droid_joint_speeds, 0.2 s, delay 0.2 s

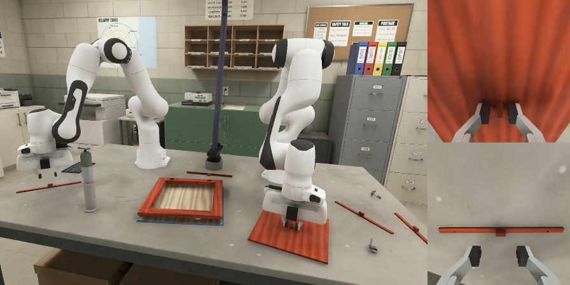R joints -23 21 -12 139 12 20 -87, 451 -652 60, 0 0 -100, -67 75 0, 48. L joints -7 24 3 143 -5 13 -11, 517 378 25, 0 0 -100, 22 97 0, 24. Camera 1290 263 494, -95 -20 -25, -21 98 3

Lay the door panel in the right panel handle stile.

[0.00, 0.00, 0.00, 0.00, 0.00, 0.00, 0.00, 0.40, 0.00, -0.01, 0.00, 0.00, 0.00, 0.01, 0.00, 1.00]
